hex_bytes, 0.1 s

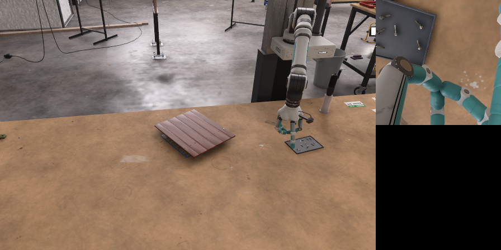R 447 791 1099, 0 100 -4, -95 1 32, 2, tips 0 -7 131, 100 -32 139, 7 7 132, -7 8 132, -100 -33 139. Base. Camera 864, 0 56 83, 100 0 0

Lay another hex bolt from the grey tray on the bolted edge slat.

7E49128087FB8106E2FFF800800800800800800800800800800800800800800800800800800
